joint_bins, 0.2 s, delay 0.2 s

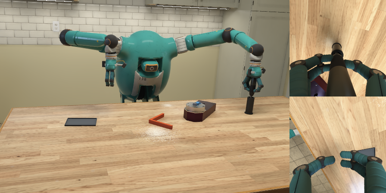R joints 100 91 -65 117 102 -89 69, 447 -303 153, -1 0 -100, 95 -32 -1, 11, tips 0 -14 129, 12 13 131, -12 13 131. L joints 126 83 -114 69 -66 74 16, 578 482 128, 4 1 -100, 98 17 4, 19, tips 0 20 129, 12 -18 130, -12 -14 130. Torso joints 388. Base. Camera 1915 -524 527, -92 26 -28, 26 97 4

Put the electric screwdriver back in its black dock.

128 128 128 128 128 128 128 22 128 128 128 128 128 128 128 128 128 128 129 127 132 125 125 131 8 128 128 128 128 128 128 128 128 128 128 128 128 128
